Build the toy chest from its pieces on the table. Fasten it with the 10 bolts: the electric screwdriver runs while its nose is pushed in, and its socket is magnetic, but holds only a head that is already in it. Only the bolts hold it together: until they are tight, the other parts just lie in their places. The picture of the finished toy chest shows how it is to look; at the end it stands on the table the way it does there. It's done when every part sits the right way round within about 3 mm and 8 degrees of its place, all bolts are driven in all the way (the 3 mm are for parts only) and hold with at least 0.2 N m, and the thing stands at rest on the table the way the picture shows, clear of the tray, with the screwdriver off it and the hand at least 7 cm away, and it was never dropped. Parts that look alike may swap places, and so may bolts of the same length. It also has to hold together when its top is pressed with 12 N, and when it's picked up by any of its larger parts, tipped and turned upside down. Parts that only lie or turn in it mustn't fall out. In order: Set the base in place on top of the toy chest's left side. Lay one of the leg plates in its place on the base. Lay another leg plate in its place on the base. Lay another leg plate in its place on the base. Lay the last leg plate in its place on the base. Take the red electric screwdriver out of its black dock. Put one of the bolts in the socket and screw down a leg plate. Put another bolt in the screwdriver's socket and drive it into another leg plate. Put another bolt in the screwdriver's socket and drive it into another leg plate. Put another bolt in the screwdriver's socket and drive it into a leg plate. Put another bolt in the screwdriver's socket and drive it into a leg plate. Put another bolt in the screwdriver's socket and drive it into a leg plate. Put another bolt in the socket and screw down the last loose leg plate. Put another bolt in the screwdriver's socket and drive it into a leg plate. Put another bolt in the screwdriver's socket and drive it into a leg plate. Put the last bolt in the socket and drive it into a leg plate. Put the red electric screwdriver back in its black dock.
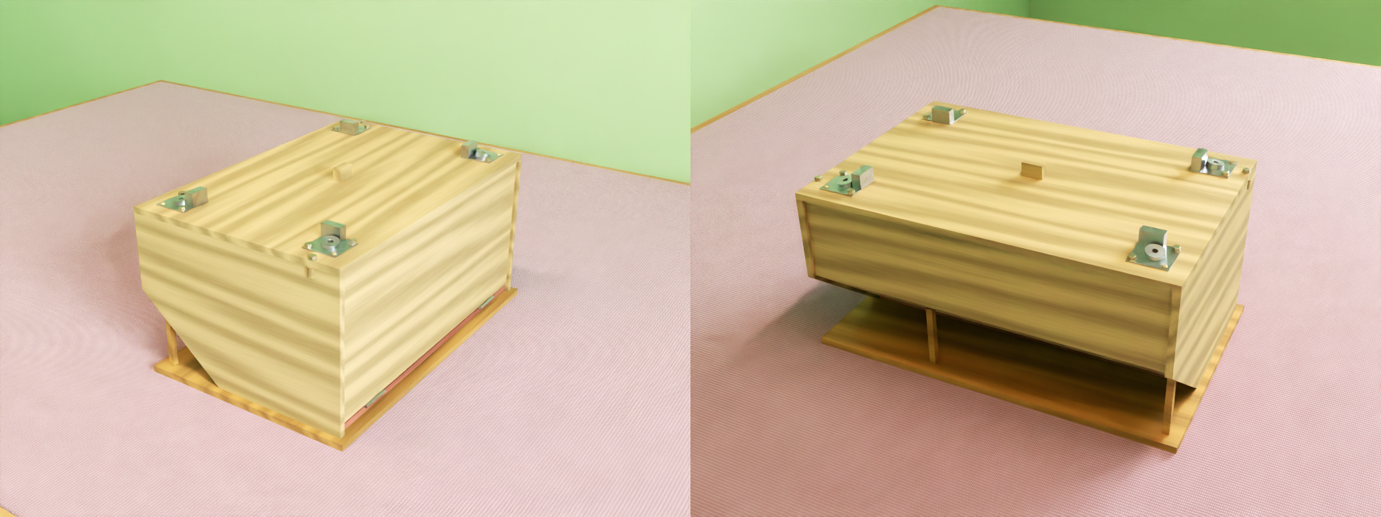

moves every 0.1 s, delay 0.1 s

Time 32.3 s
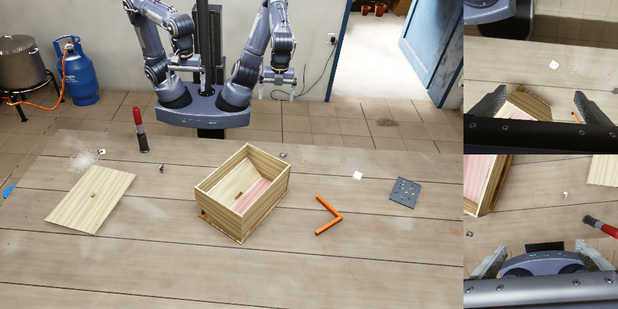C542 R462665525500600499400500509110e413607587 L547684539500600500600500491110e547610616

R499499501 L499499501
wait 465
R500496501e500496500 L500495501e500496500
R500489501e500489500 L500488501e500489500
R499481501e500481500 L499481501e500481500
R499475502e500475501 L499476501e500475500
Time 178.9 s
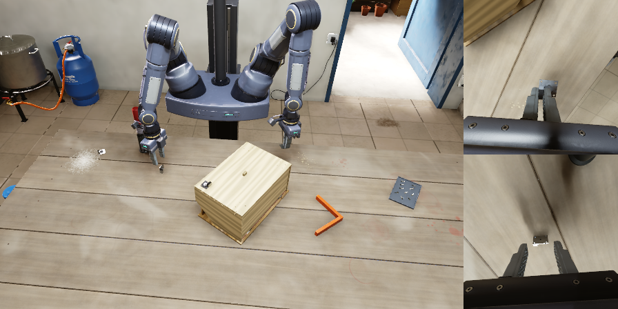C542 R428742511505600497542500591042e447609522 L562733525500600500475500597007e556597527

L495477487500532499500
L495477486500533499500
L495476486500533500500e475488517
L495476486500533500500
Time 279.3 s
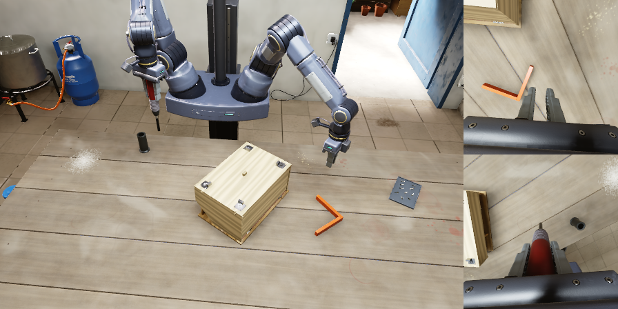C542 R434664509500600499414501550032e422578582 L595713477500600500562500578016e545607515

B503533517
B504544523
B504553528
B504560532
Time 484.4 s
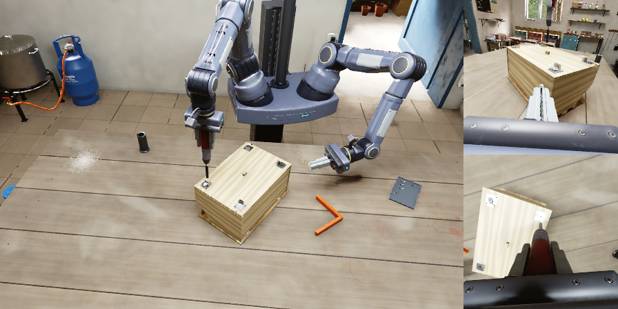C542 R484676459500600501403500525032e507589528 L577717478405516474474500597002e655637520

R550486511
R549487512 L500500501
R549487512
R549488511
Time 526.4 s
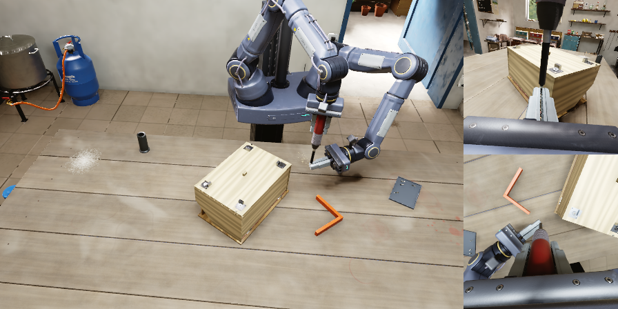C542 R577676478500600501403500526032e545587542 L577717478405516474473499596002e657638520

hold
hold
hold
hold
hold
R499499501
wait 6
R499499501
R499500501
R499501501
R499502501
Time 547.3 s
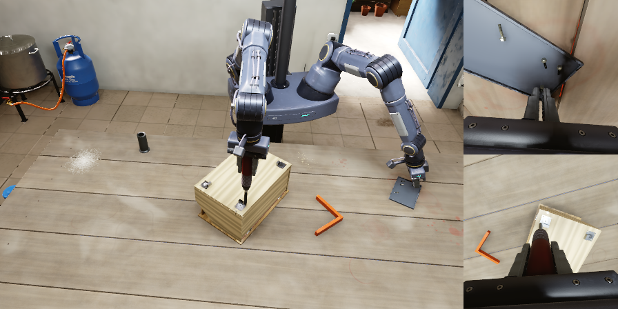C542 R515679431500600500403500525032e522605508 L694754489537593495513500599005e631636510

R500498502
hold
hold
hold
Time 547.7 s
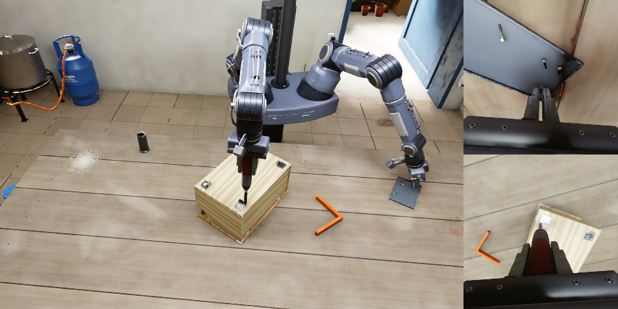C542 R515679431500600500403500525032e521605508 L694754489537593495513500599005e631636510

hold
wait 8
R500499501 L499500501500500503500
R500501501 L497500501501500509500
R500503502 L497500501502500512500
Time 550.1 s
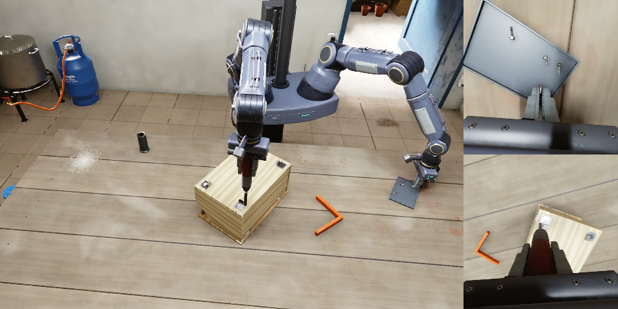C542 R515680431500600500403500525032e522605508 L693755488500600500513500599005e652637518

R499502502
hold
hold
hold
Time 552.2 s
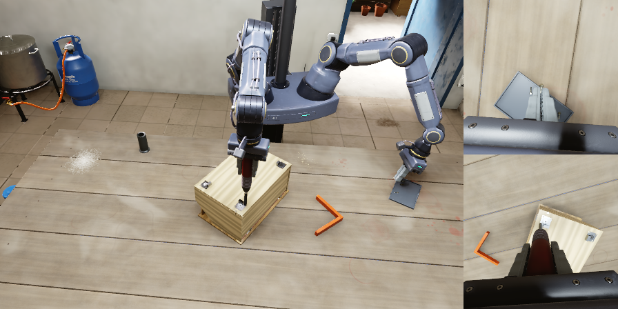C542 R515681431500600500403500525032e522606507 L666742485470595492503509600002e652623524

L447486497497495519500
R500503501 L446485496498496519500
L446485496498496519500
R499504501 L445485496498496519500
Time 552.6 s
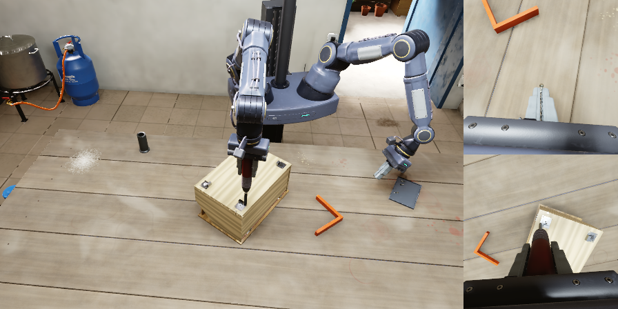C542 R515681431500600500403500525032e522606508 L643737483446583486493512599002e654621527

L446485497498496519500e504504499
L447484497499496519500
L447484497499497519500
L448484497499497519500
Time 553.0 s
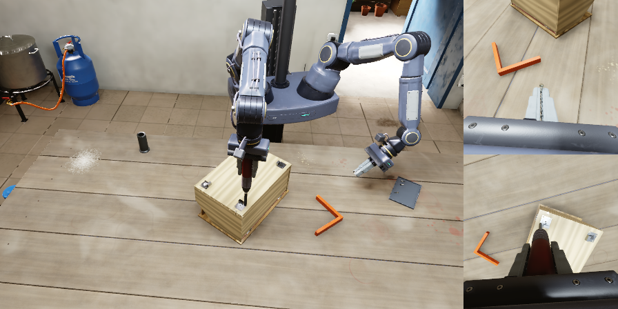C542 R515681431500600500403500525032e522605507 L621730481427565480484512598002e656622527

L449484497499497519500
R500504501 L448484497500497520500
L449484497500498519500
L452484497500498518500
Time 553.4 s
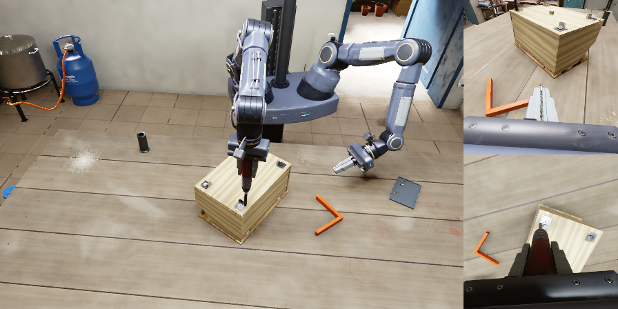C542 R515681431500600500403500525032e522606507 L598724480412542476477507597002e658628525

R499504502 L456485498500498517500
L465489499500499514500
L476492499500500509500
L487495500499500505500
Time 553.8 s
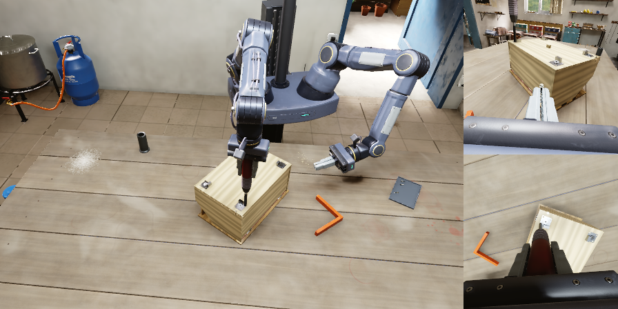C542 R515681431500600500403500525032e522605507 L580718478405520474474501597002e658637522

R499504501
L499499501
hold
hold
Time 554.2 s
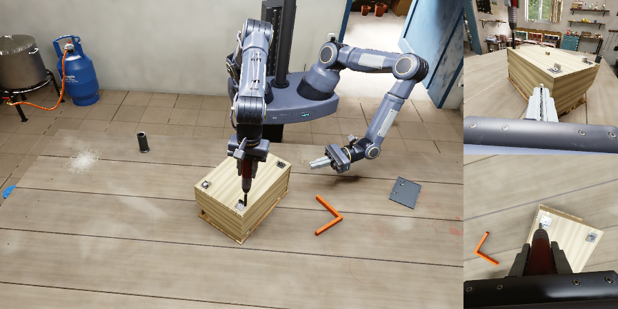C542 R515682431500600500403500525032e522606507 L577717478405516474474500596002e658639521

hold
R500504502
hold
hold
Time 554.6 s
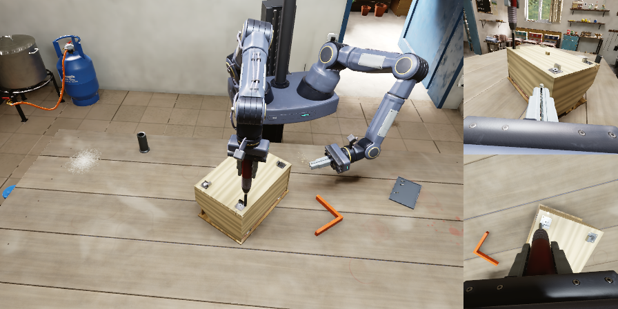C542 R515682431500600500403500524032e522606507 L577717478405516474474500597002e658639521

R499504501
hold
hold
hold
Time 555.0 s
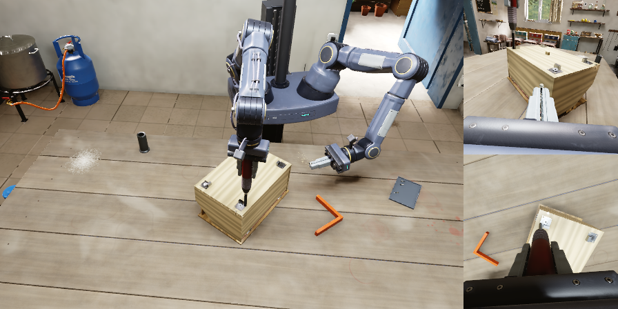C542 R515682431500600500403500525032e522606507 L577717478405516474474500597002e658639521

hold
hold
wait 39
R499503502
R500498502
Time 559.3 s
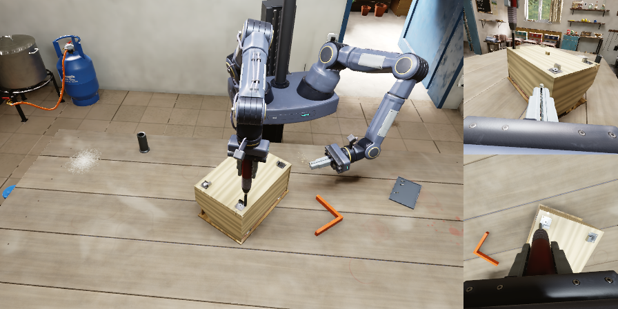C542 R515682431500600500403500525032e522606507 L577717478405516474474500597002e658639521

R500492502
R505485506
R511477511
R523479520e512486516
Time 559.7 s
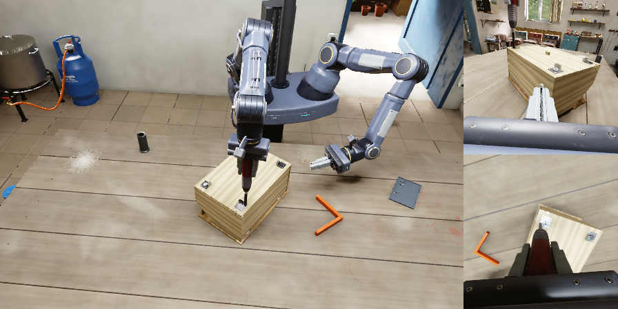C542 R516679431500600500403500525032e522604509 L577717477405516474474500597002e658639521

R533486526 Le496500498
R540490530
R542491532
R540492532
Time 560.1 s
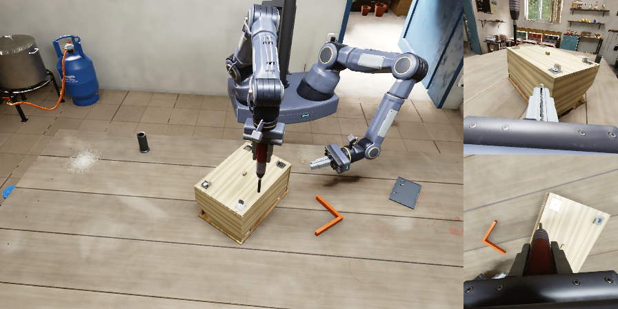C542 R529673441500600500403500525032e527597518 L577717478405516474474500597002e657638521

R541491533
R540491532501501500500
R540492532
R541492532
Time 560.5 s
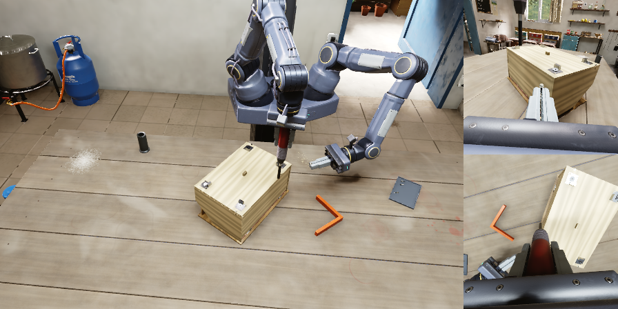C542 R546670454500600500403500525032e532590529 L577717478405516474474500597002e657638521

R540492531e514492521
R540492532
R540493532
R537493530
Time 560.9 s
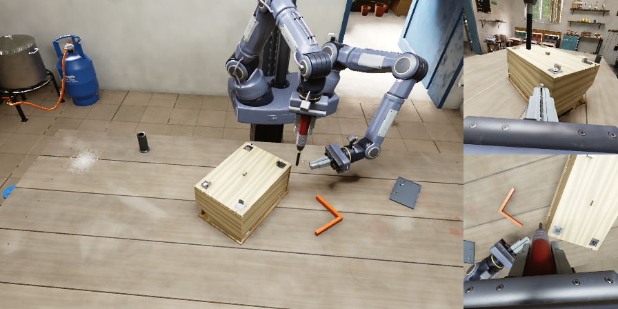C542 R563667467500600500403500526032e538586538 L577717478405516474474500597002e657638520

R532495526
R520500517
R509505509
R502505503
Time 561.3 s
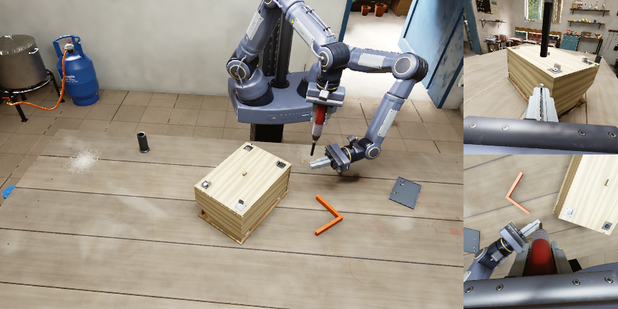C542 R576666478500600500403500526032e541585544 L577717478405516474474500597002e657638520

hold
hold
hold
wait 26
R499504501
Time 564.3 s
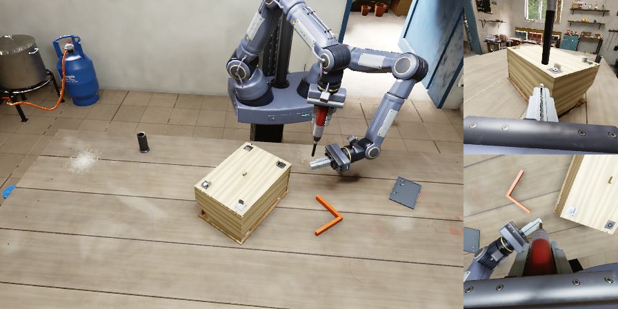C542 R577668478500600501403500526032e542586544 L577717478405516474474500597002e657638520

R499510501
R499514500
R500514500
R500511500
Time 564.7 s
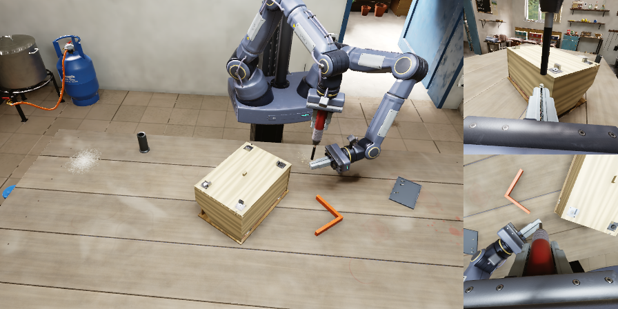C542 R577673478500600501403500526032e543586543 L577717478405516474474500597002e657638520

R499506501
R499502501
hold
hold
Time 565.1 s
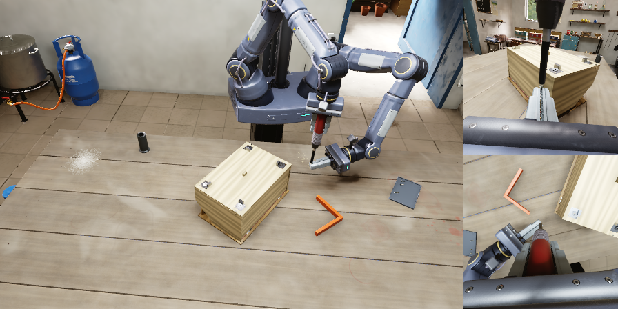C542 R577676478500600501403500526032e544587542 L577717478405516474474500597002e657638520

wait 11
R499499501
R499500501
R499501501
R499502501
R499503502
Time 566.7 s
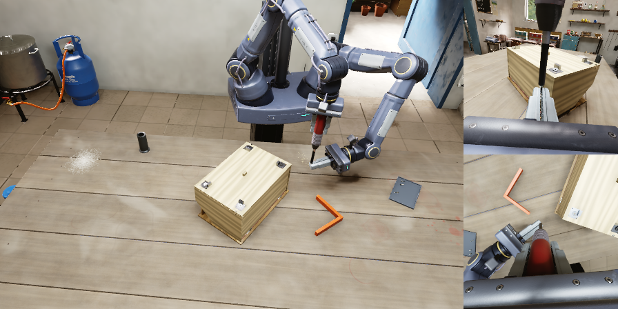C542 R577676478500600501403500526032e544587542 L577717478405516474474500597002e657638520

R499504502
R499504502
R499505501
R499506501
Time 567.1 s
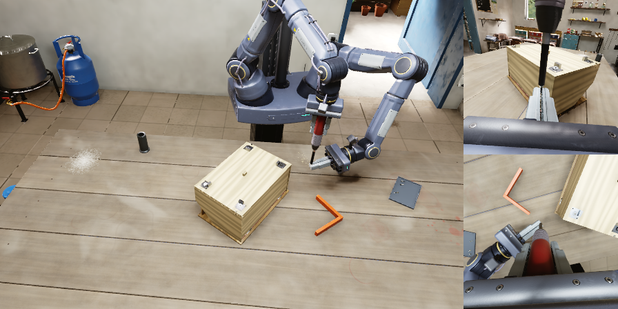C542 R577677478500600500403500526032e544587542 L577718478405517474474500597002e657638520

R499506501
hold
Re504502500
R499502502
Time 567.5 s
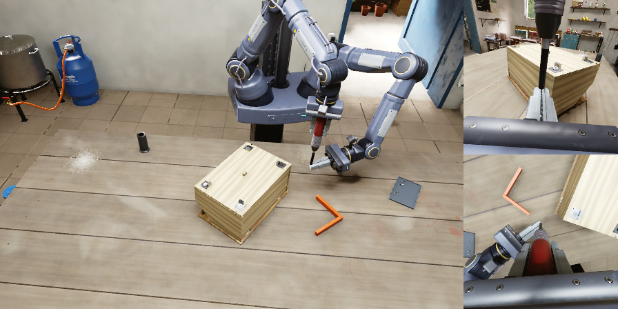C542 R577679478500600501403500525032e545588541 L577718478405517474474500597001e657638520

hold
R499501501
R499499501
R499498501
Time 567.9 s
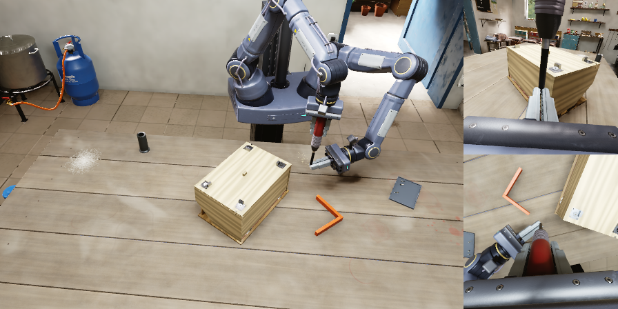C542 R577679478500600501403500525032e545588542 L577717478405517474474500597002e657638520

R499497502
hold
hold
hold
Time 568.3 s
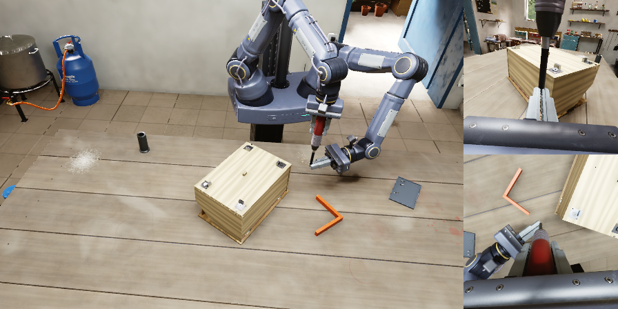C542 R577678478500600500403500525032e545588542 L577717478405516474474500597002e657638520

hold
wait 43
L499499501500500501515
L499499501500500500512
hold
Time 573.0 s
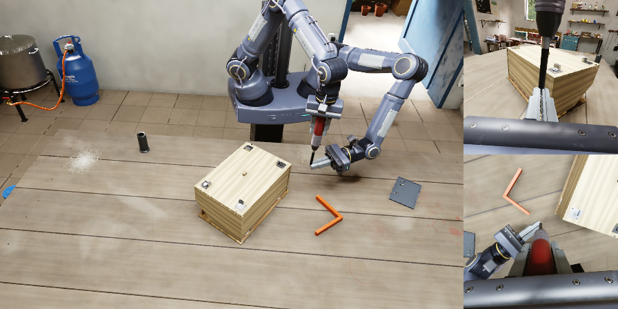C542 R577678478500600500403500526032e545588542 L577717478405515474474500597002e657638520

R500498501
hold
hold
hold
R498495501 L503500502
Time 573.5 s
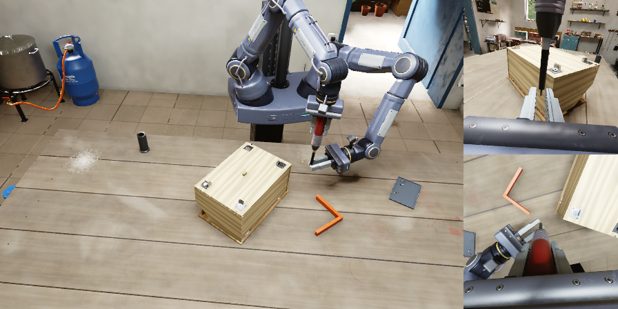C542 R577678478500600501403500525032e545588542 L577717478405516474474500597014e657638520

R497490502 L509500503
R489487504 L518501505
R477487506 L525501508
R463490509 L525502507500500499500
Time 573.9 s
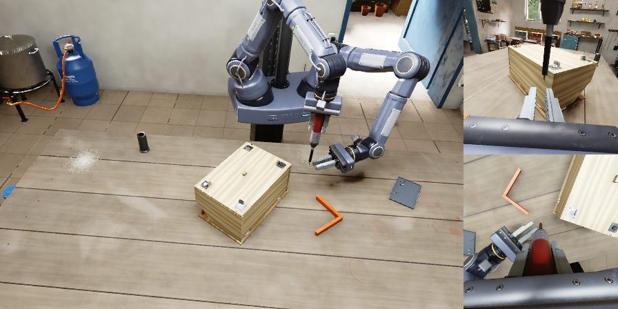C542 R574675479500600501403500526032e543586543 L582718479405516474474500597014e659638522

R453493512500500499500 L520503505501500496500
R452496512 L521506503502500491500
R457498510 L530510504503500486503
R470501508 L540513505503501482500
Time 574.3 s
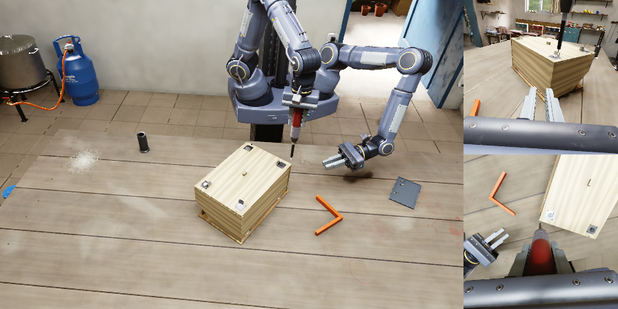C542 R556673483501600500403501525032e530581548 L592720481407525474474500596014e662635525

R483505505 L547515505504501479500
R492507503 L549515505504501478500
R497507502 L550516505504501478497
R499505501 L550515505504501478500
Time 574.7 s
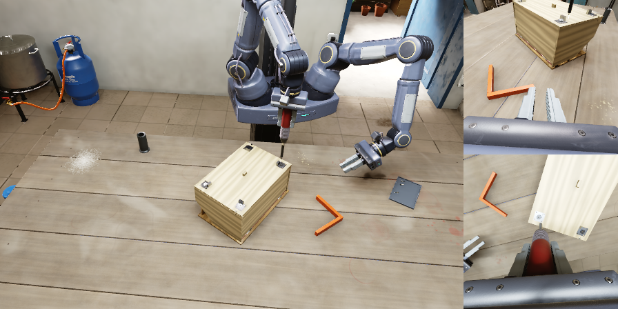C542 R550675484501600501403501526032e525580549 L612726483418552478475502597017e660625528

L551514505505501477500
L551513506505501477500
L552513507505501477495e484491495
L553514507505501478500
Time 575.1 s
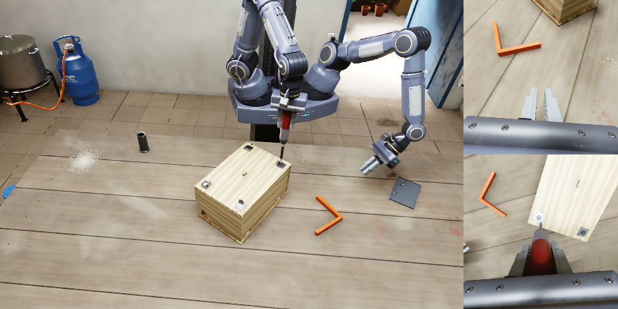C542 R550677484501600501403501525032e525580549 L634732485438577483478503597009e655618529

L552514506505502478500
L552513506505502478500
L553513506505502478500
L553512506505501478500
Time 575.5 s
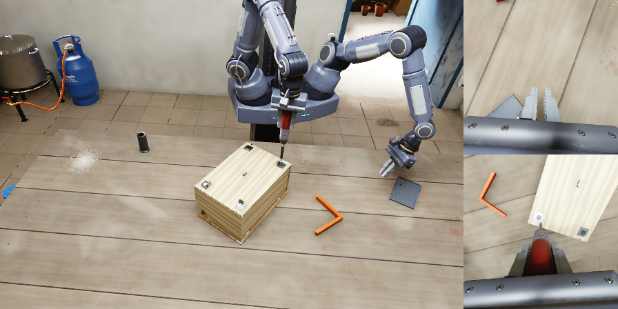C542 R550677484501600501403501525032e525580548 L657738488465593491481502598009e650617526

L554512507505501477500
L545510506505501480500
L535511505504501485500
L522511503502501490500
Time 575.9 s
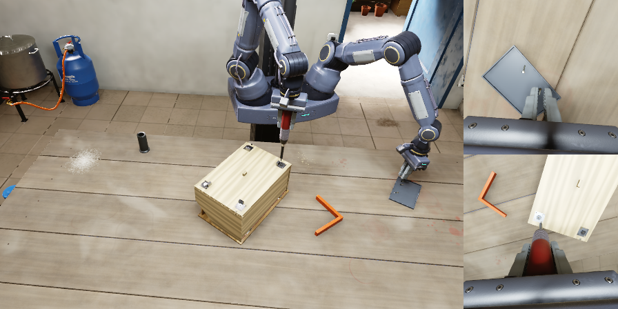C542 R550677484501600501403501525032e525580548 L678743490494600498483501598009e644621521

L511511502
L502508502
hold
L499500501
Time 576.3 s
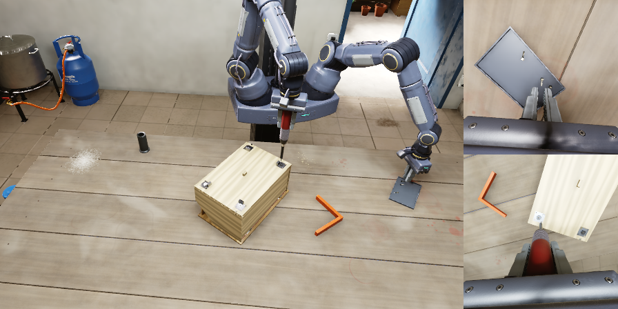C542 R550677484501600501403501525032e525580549 L682747491500600500484500599009e644625519

hold
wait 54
R499499501 L500502501
R498500500 L500507500501500499500
R497501500 L500512500
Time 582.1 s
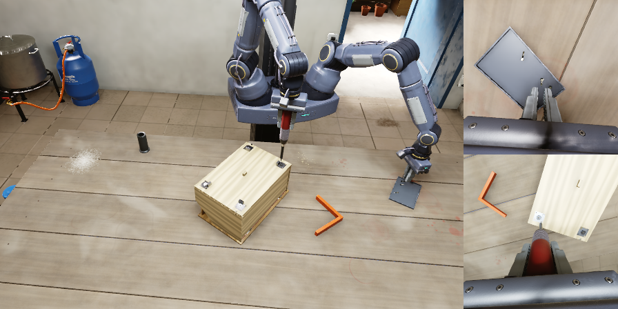C542 R550677484501600501403501525032e525580548 L682747491500600499483500599009e644626519

R498501500 L500514500
R499501501 L500513502
R499501502 L499509501
R499501501 L499506501
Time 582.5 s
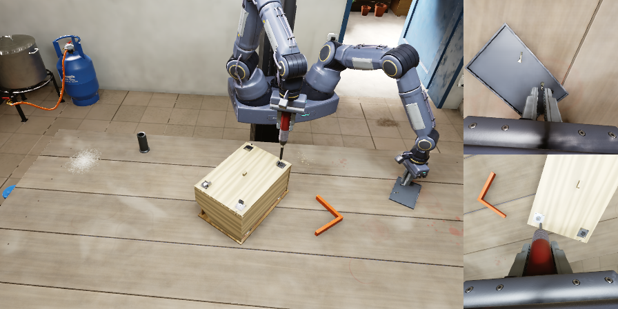C542 R549678484501600501403501525032e526580548 L683753491500600501484499599009e645630517

R499500500 L499504501
R500499499e506502499 L500503501
R501498501
hold
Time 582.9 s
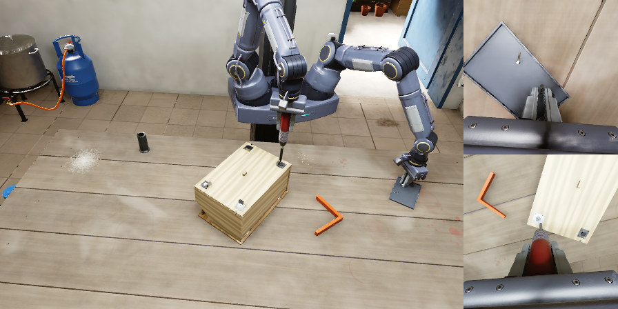C542 R549678484501600501403501525032e527581548 L682755491500600500483500599009e645632516

R500498503
R499498503
R498498503
R497498501
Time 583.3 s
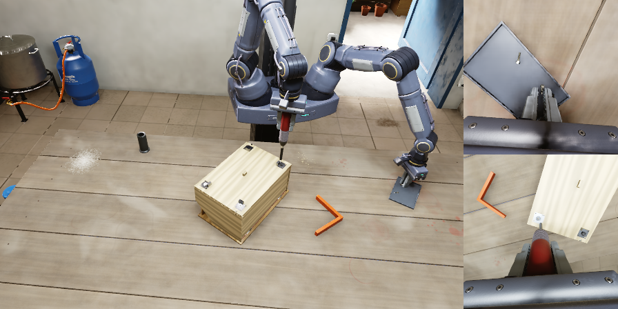C542 R550678484501600500403501525032e527580548 L682755491500600500484500599009e645632516

R497499500
R498499499
R500498499
R501498500
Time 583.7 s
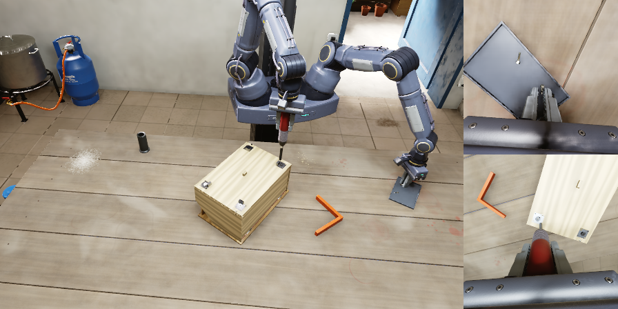C542 R549678484501600501403501525032e526580548 L682755491500600500484500599009e645632516

R501499502
hold
hold
hold
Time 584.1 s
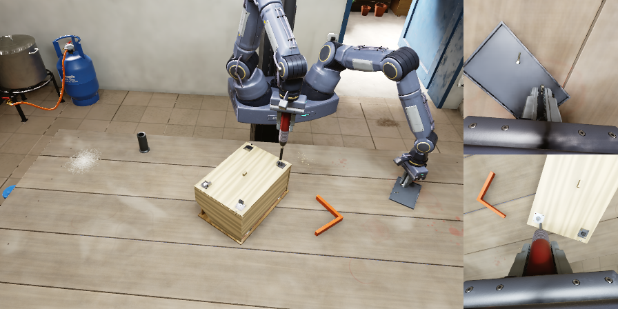C542 R549678484501600501403501525032e527581548 L682755491500600500484500599009e645632516

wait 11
L500500501500500500491
R499500501
R499501501
R499503501
R499503501
